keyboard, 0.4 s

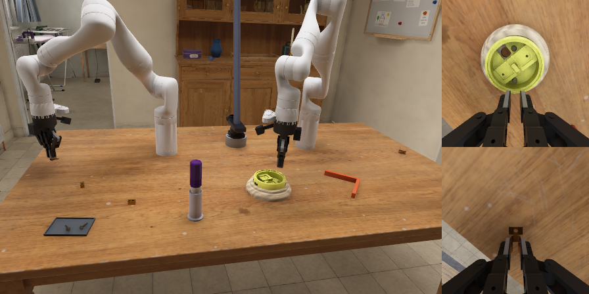R -608 496 1066, 0 100 0, 87 0 -49, 12. L 225 454 979, 0 100 0, 23 0 97, 13. Camera 578, 2 39 92, 100 -4 0

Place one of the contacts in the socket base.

R> d54 r11 s20 q15 l1 x12 L> d54 r1 w20 k1 q9 l1 z3
